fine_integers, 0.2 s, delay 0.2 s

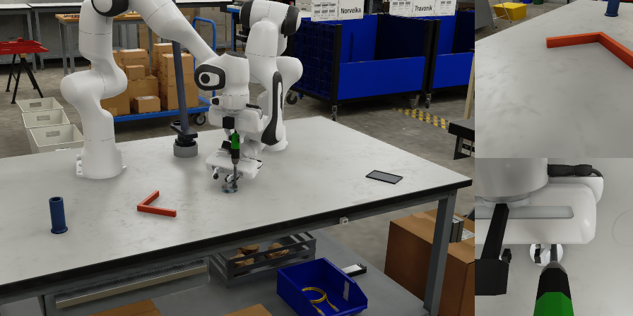R 422 17 190, 0 0 -100, 87 49 0, 27. L 385 -15 39, 47 -82 -33, -87 -50 -2, 40. Camera 1992 -768 749, -84 42 -34, 45 89 1
42242,1724,18970,15847,27091,-17,2734,38470,-1459,3889,18841,-11063,13473,3962

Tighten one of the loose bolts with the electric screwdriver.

42195,1667,18623,15847,27078,-15,27,38374,-1460,3330,18924,-10976,13218,3969
